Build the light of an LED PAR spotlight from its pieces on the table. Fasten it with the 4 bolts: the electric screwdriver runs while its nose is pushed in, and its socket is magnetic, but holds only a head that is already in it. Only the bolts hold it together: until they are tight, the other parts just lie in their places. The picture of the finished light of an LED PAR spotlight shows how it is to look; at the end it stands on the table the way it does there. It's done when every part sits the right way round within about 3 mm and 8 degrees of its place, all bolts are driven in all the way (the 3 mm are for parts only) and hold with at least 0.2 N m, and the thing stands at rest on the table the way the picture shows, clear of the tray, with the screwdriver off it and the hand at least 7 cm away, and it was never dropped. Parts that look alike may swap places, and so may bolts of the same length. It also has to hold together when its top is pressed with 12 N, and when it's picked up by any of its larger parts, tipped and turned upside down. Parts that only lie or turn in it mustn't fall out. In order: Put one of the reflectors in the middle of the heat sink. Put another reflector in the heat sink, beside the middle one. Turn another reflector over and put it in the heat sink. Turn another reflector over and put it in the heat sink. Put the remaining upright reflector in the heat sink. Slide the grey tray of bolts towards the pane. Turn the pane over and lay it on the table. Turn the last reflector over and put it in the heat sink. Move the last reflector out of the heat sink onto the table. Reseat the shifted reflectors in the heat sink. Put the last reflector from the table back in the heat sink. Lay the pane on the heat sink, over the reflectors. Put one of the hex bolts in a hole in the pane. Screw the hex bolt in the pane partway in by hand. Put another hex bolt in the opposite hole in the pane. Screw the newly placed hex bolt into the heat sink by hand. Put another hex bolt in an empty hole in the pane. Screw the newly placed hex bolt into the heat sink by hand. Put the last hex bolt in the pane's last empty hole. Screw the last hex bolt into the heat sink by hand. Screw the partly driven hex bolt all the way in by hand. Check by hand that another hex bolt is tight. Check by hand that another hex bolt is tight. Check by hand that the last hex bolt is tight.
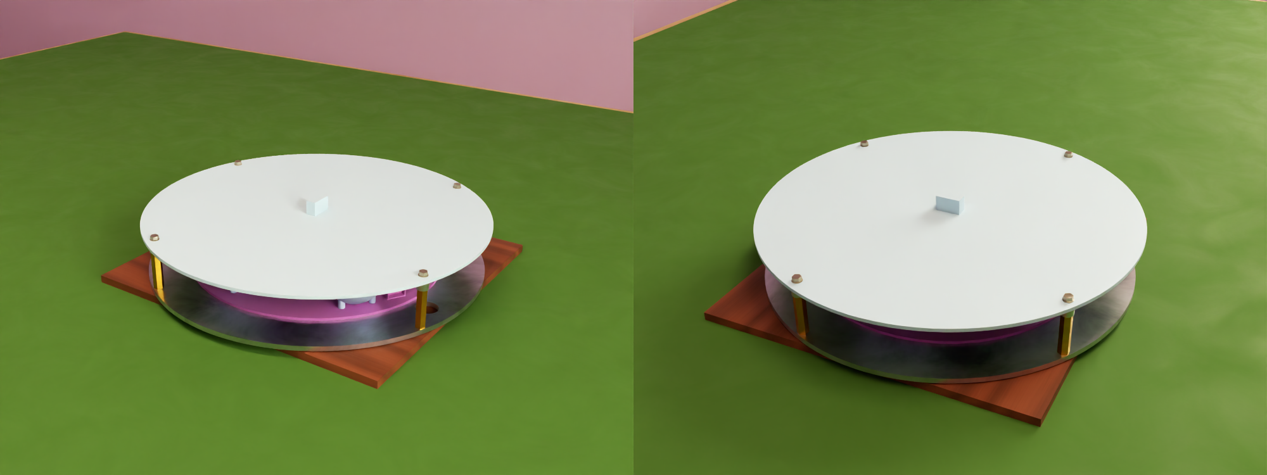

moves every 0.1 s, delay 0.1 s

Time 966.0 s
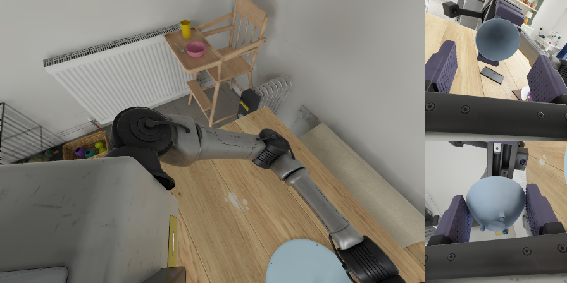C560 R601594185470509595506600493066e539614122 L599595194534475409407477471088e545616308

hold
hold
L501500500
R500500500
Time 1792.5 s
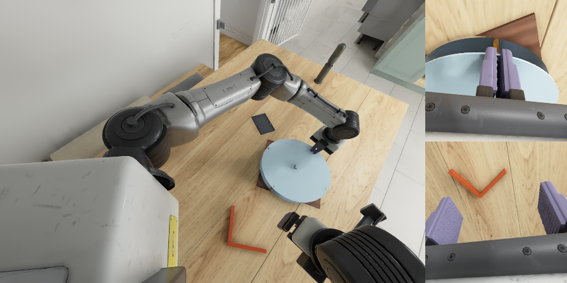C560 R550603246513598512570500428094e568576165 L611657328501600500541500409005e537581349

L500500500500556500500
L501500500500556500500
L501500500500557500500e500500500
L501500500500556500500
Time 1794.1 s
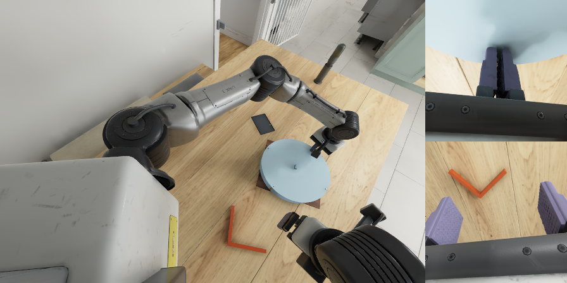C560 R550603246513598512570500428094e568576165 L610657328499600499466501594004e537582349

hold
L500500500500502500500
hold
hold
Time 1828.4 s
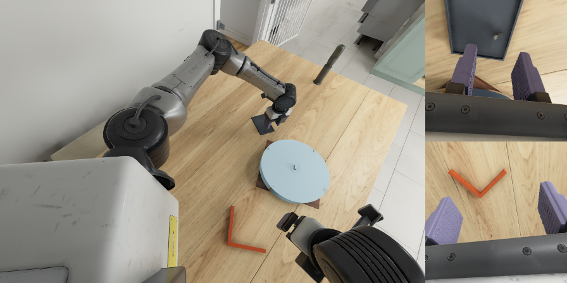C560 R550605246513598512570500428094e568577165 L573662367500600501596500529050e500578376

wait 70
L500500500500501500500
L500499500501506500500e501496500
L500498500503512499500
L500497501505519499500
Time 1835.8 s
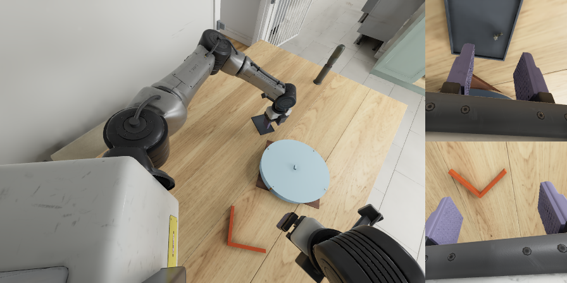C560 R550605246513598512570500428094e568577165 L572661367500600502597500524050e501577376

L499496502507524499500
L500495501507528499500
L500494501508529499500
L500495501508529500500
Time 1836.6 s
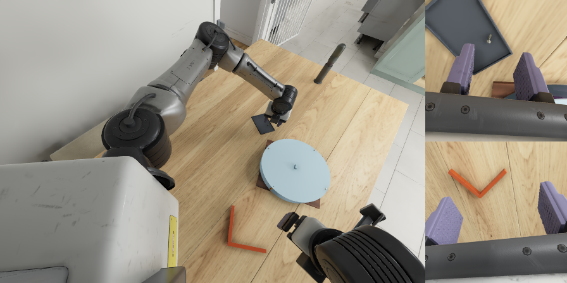C560 R550603246513598512570500428094e568576165 L573656367511597520585501448050e497573378

L500495501510529502500
L500495501510529503500
L499495501511529503500
L500494501511528504500e498495501
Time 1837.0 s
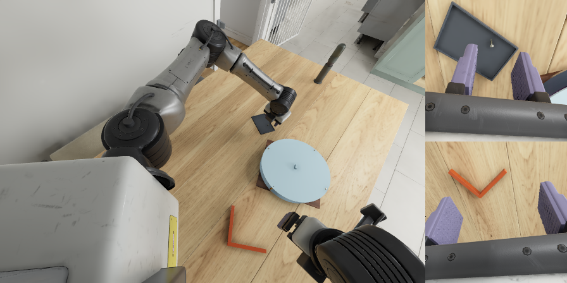C560 R550603246513598512570500428094e568576165 L573654368518595527557513419035e495573378

L499495501512528505500
L500495501513527505500
L499496501513527505500
L500496501513527506500
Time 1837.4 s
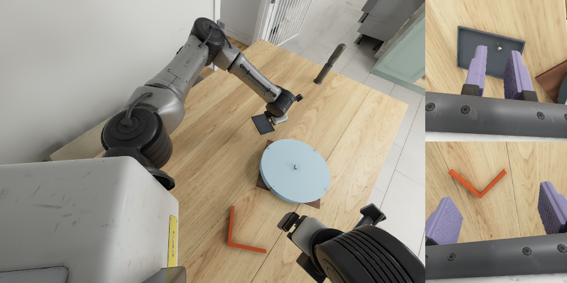C560 R550603246513598512570500428094e568576165 L573652368525590535520531407024e494571379

L500497501513526507500
L500499501514526508500e502496499
L499500500514526508500
L499501500515525509500
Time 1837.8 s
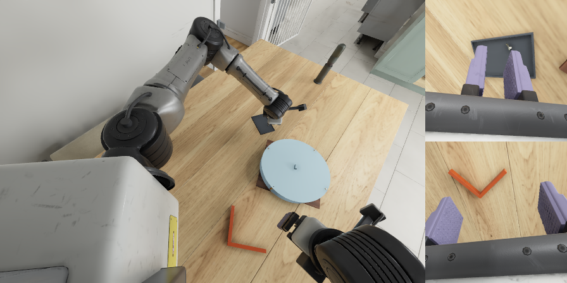C560 R550605246513598512570500428094e568577164 L572653368530586542480549415024e494572379

L499502501515525509500
L500502501516525509500
L500503501516524510500e501505500
L500504501517523511500
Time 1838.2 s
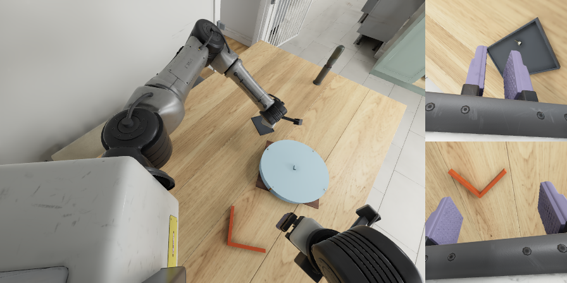C560 R550606246513598512570500428094e568578164 L572654368536580548446560441024e495573378

L499503501517522511500
L499502500518522511500e502505499
L500504500518522512500
L499505500518521513500
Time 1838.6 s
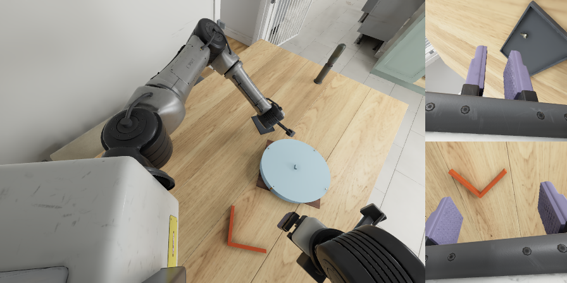C560 R550603246513598512570500428094e568576165 L572653368541573555423560478024e496573378

L500504501518520513500e502507498
L500504501519520513500
L498506501519519514500
L499505500520519514500e504508498
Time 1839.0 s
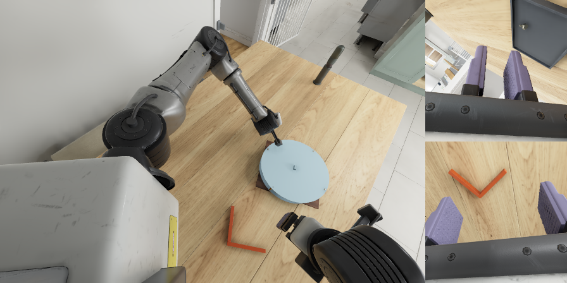C560 R550606246513598512570500428094e568578164 L571658369545565561412545517024e498578377

L499503500520518514500
L499505500519517514500e501509499
L500505500517516512500
L500506500513513510500
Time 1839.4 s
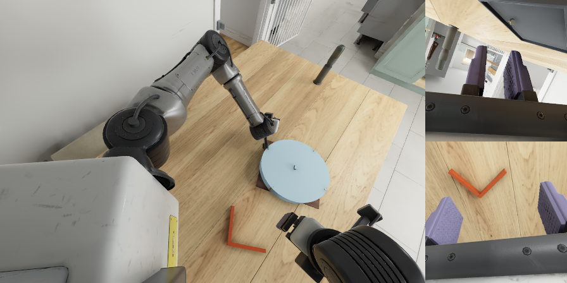C560 R550605246513598512570500428094e568577165 L571659369549557566414518549024e499580377

L500505500510509507500
L500505500507506505500
L500505500505504503500
L500505500503503502500
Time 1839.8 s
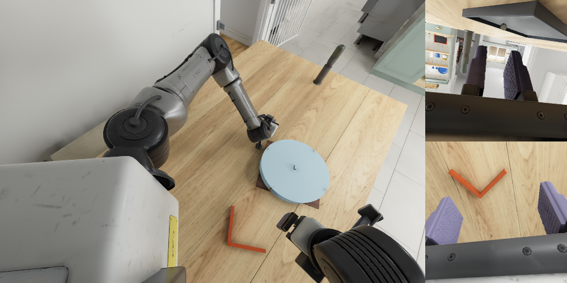C560 R550605246513598512570500428094e568577165 L571661369552553567420502561024e500581376

L500504500
L500504500
L500503500
L500502500
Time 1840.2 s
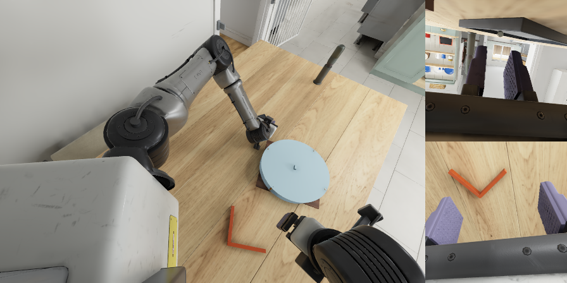C560 R550605246513598512570500428094e568577165 L571663369553552567422500562024e501582375

hold
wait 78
L500500500500500500487
L501502501500499500500
L502505501500498500500
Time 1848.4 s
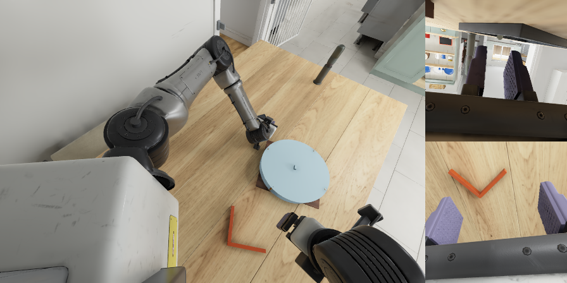C560 R550605246513598512570500428094e568577165 L571663369553552567422500562023e501582375

L502506502500498500500
L501506502500498500500
L501505502
L501505501
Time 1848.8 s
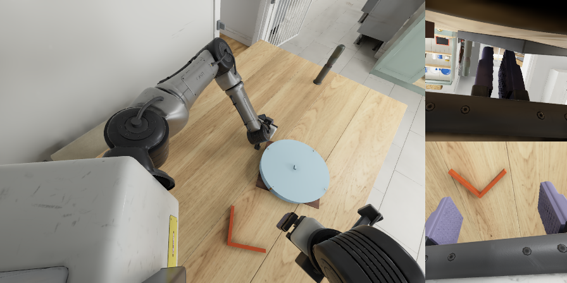C560 R550605246513598512570500428094e568577165 L571665370551552568420500560011e503583374

L501504501
L501503501
hold
hold
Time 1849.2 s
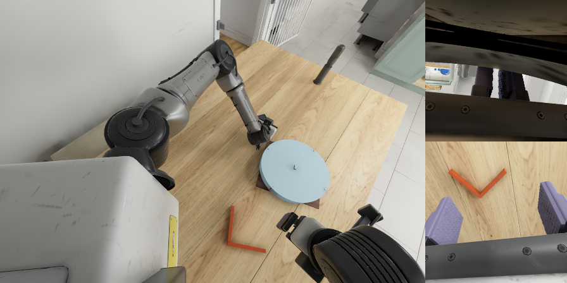C560 R550605246513598512570500428094e568577164 L572667371551552568420500560011e504584374

L499502499500500501489
hold
hold
hold
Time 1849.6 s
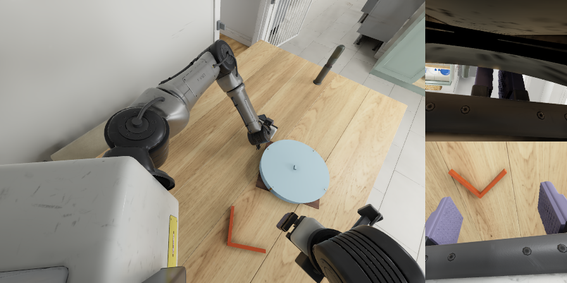C560 R550605246513598512570500428094e568577164 L572667370551552569420500560005e504584374

hold
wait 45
L499501500
L499493499499499500500
L499483498498498499500
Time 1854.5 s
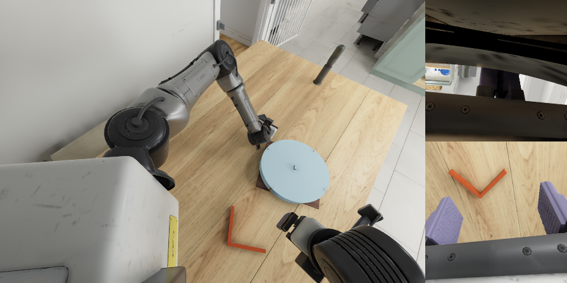C560 R550605246513598512570500428094e568577165 L572667370550552569420500559004e503584374

L499474491492495495500
L499471481485490491500
L497473472480486488500
L496477468478484487500
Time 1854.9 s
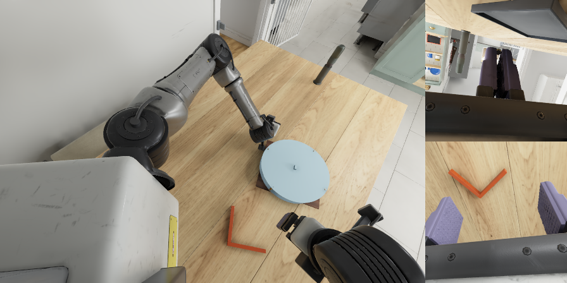C560 R550605246513598512570500428094e568577164 L571656365549558565415515550004e499580377

L496478468477484487500
L496478468477484488500
L496478469478483489500
L496479469478481490500e503493499
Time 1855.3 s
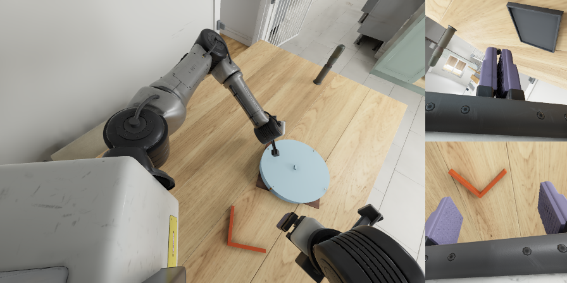C560 R550605246513598512570500428094e568577164 L570647351546570555412543520004e497578377

L497479469478480491500
L497479469478479491500
L496482469479479492500
L495483469479479492500
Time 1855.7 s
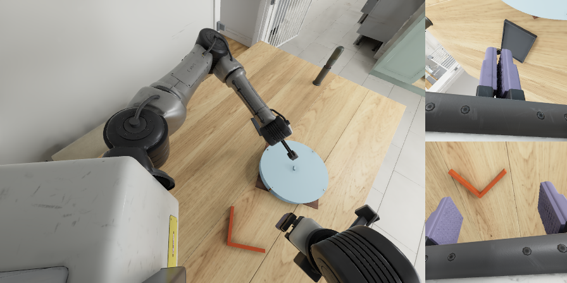C560 R550606246513598512570500428094e568578164 L568639338541580544419554478004e499577377

L496491468480478494500
L495500466481476496500
L494508464482475497500e522507490
L494513464483475498500
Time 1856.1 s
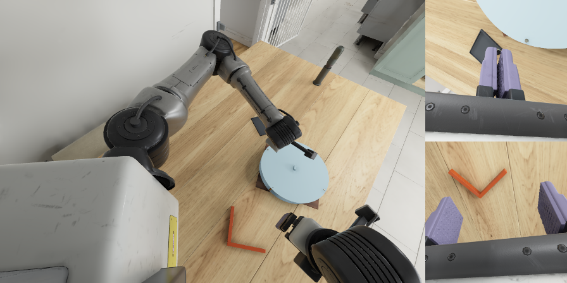C560 R550606246513598512570500428094e568578164 L566636324535588533437548439004e505579374

L495515464483475499500
L495516464483474499500
L495516463482474499500
L494515463482475499500
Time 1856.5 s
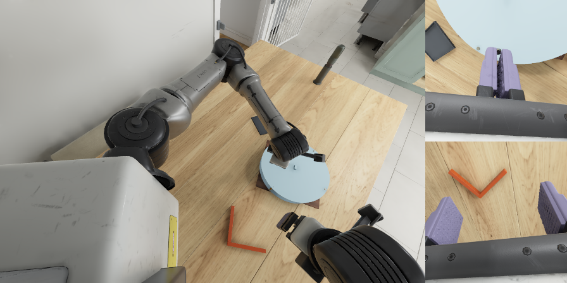C560 R550605246513598512570500428094e568577165 L564641309526594522465531411004e513584369

L495513464483476499500
L495512467485477499500e511514489
L496511473488481499500
L497510481491487499500
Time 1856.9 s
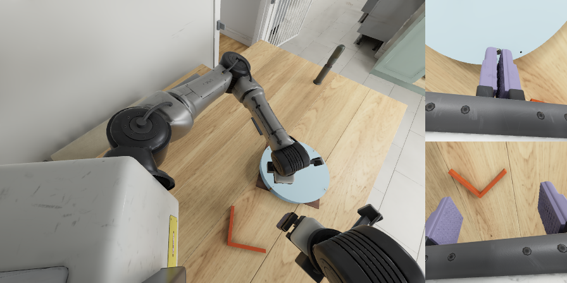C560 R550605246513598512570500428094e568577165 L562646295522597508498509400004e518591364

L498509487494491499500
L499507491496494500500
L499506495497497500500
L500505497498498500500
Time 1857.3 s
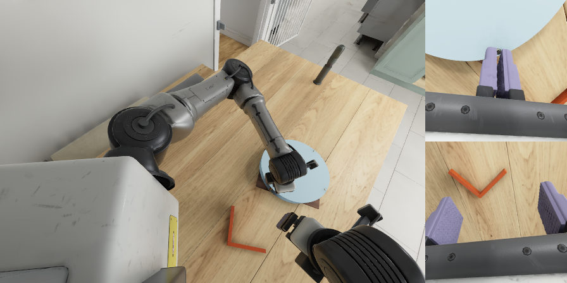C560 R550605246513598512570500428094e568577165 L561650290521598503510501401004e518594363

L500504499
L500503499
L500502499
hold
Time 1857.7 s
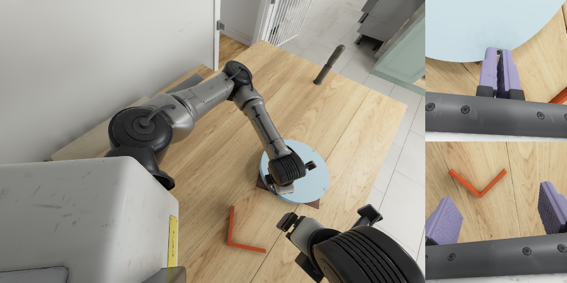C560 R550605246513598512570500428094e568577165 L561651289521598502512500401004e518595363

hold
hold
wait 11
L494502500
L487506499
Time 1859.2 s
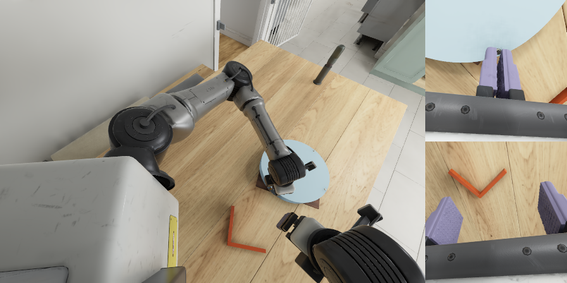C560 R550605246513598512570500428094e568577165 L560652289521598502512500401004e518595363

L486509499
L493509499
L499508500
L500507500
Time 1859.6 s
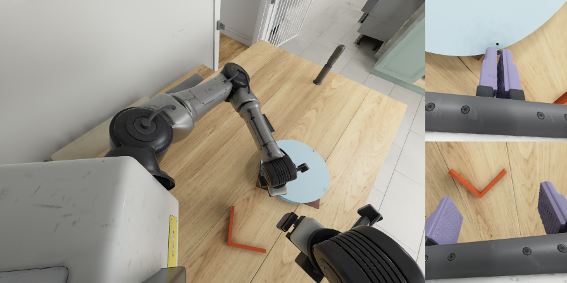C560 R550605246513598512570500428094e568577164 L557655289521598502512500401004e517597363

L500504500
L500502500
L500501500
hold
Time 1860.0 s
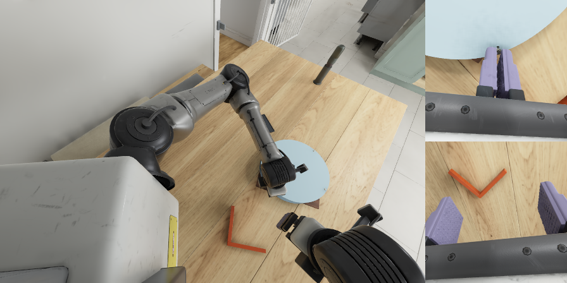C560 R550605246513598512570500428094e568577164 L557656289521598502512500401004e516598363

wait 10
L500502499
hold
L499503500
L499504500
hold
L499505500
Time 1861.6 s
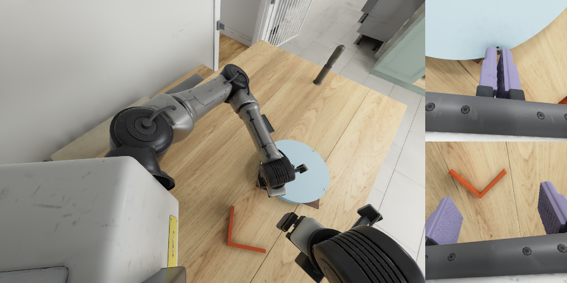C560 R550605246513598512570500428094e568577164 L557657289522597502512500401004e516598363

hold
L499506499
hold
hold
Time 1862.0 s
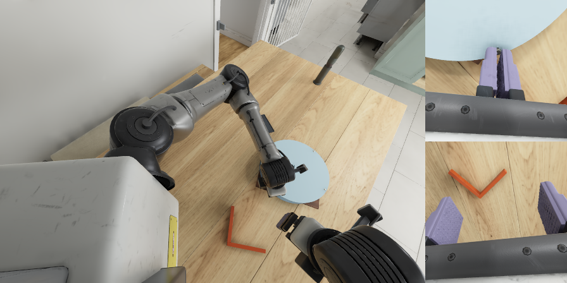C560 R550605246513598512570500428094e568577164 L557657289522597502512500401005e516598363

hold
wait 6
L497504500
L497503500
L497503499
